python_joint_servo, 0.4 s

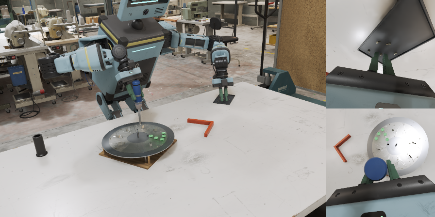R joints 126 71 -86 129 -109 80 -120, 500 -312 195, 50 0 -87, 0 -100 0, 34. L joints 105 56 -89 105 -107 63 -165, 549 259 18, 27 -19 -94, 60 80 1, 13. Torso joints 353. Base. Camera 1489 -1026 645, -69 60 -39, 67 74 -6
right.servo_j([2.202, 1.236, -1.501, 2.249, -1.896, 1.400, -2.101])
right.gripper.move(0.034)
left.servo_j([1.839, 0.982, -1.551, 1.840, -1.863, 1.095, -2.876])
left.gripper.move(0.013)
torso.move(0.353)
base.move(0.000, 0.000, 0.000)

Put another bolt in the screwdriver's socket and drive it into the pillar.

right.servo_j([2.203, 1.241, -1.497, 2.265, -1.894, 1.406, -2.093])
right.gripper.move(0.000)
